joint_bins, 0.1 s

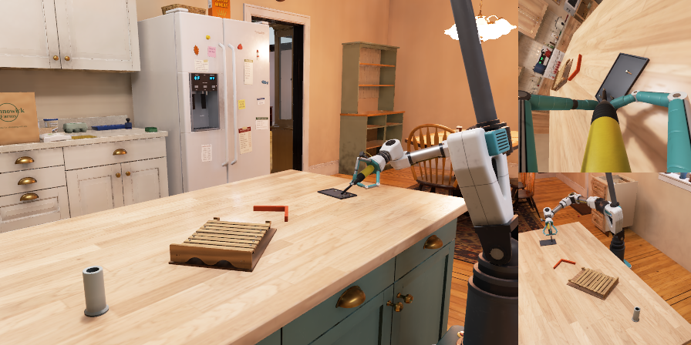R joints 94 75 -97 94 -27 52 -93, 633 -212 39, 22 85 -48, -11 -46 -88, 20, tips 0 -17 166, 16 8 166, -13 6 165. Torso joints 151. Base. Camera -243 1280 446, 68 -71 -20, -72 -69 -1

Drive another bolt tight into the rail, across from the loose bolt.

126 127 130 126 129 130 118 8 128 128 128 128 128 128 128 128 128 128 128 128 128
